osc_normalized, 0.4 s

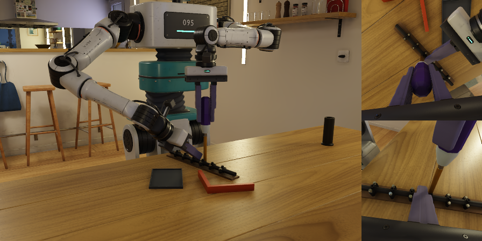R 371 -104 38, -13 79 -60, 99 17 1, 0. L 390 -87 165, 1 0 -100, -42 -91 0, 31. Base. Camera 1261 -707 379, -84 51 -20, 52 86 0

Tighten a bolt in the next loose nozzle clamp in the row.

[0.000, 0.000, 0.000, 0.000, 0.000, 0.000, 1.00, -0.071, 0.090, 0.135, 0.000, 0.000, 0.000, 1.00, 0.000, 0.000, 0.000]
